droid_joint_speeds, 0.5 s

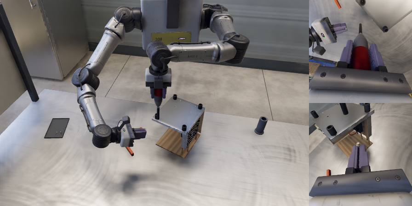R joints 50 35 -59 65 136 -81 84, 559 -167 191, -25 94 -25, 97 26 0, 2. L joints 92 1 -82 76 90 -98 72, 522 -98 376, 0 0 -100, 7 100 0, 34. Torso joints 390. Base. Camera 1281 -154 960, -77 4 -64, 6 100 -1

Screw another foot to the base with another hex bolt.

[0.01, 0.01, 0.01, 0.08, 0.00, 0.04, 0.06, 1.00, 0.03, -0.33, 0.00, -0.57, -0.04, 0.01, -0.40, 1.00, 0.000, 0.000, 0.000, 0.000]
